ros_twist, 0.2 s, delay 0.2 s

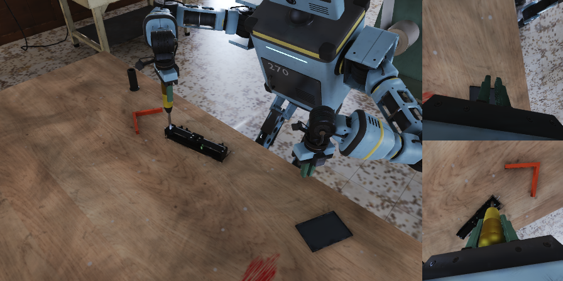R 510 -264 210, 0 -1 -100, -37 -93 0, 35. L 417 276 122, -1 1 -100, -85 53 1, 11. Base. Camera 1111 494 879, -54 -49 -68, -67 74 1

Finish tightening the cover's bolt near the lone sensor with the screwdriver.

right_twist: {linear: {x: -0.008, y: 0.024, z: 0.071}, angular: {x: 0.00, y: 0.00, z: 0.00}}
right_gripper: {position: 0.025}
left_twist: {linear: {x: 0.000, y: 0.000, z: 0.000}, angular: {x: 0.00, y: 0.00, z: 0.00}}
left_gripper: {position: 0.011}
cmd_vel: {linear: {x: 0.000, y: 0.000}, angular: {z: 0.00}}
